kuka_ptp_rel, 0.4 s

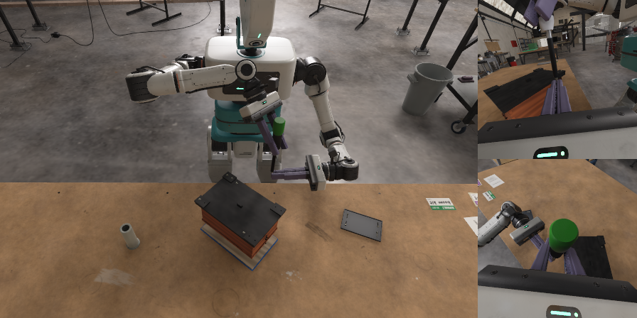R joints 110 19 -81 118 -102 74 -116, 416 83 1113, 49 43 -76, 66 -75 0, 30. L joints 11 24 -1 104 -73 86 -67, 405 84 971, 0 -99 -10, -100 0 0, 2. Torso joints 350. Base. Camera 1087 -64 1767, -69 2 -72, 1 100 2

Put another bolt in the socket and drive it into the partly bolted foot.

R: PTP_REL {A1 -0.77, A2 -0.04, A3 -0.87, A4 0.80, A5 -1.42, A6 -0.45, A7 0.88}
R: GRIP(0.5)
L: GRIP(0.0)
